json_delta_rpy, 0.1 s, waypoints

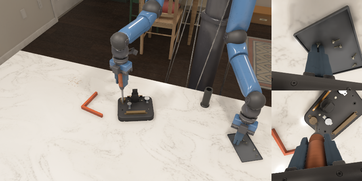R 560 -36 937, 1 1 -100, -25 97 1, 32. L 316 484 778, 21 6 -98, -30 95 0, 2. Base. Camera 1082 658 1674, -49 -55 -68, -75 66 0

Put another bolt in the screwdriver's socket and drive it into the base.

{"right": {"position": {"x": -1.5, "y": 1.3, "z": -6.0}, "rotation": {"roll": 0.2, "pitch": -0.2, "yaw": 0.1}, "grip": 0.00}, "left": {"position": {"x": -0.4, "y": -0.6, "z": -1.6}, "rotation": {"roll": -0.2, "pitch": -0.4, "yaw": 0.6}, "grip": 0.00}, "base": {"forward": 0.5, "left": 0.2, "turn_left": -0.1}}
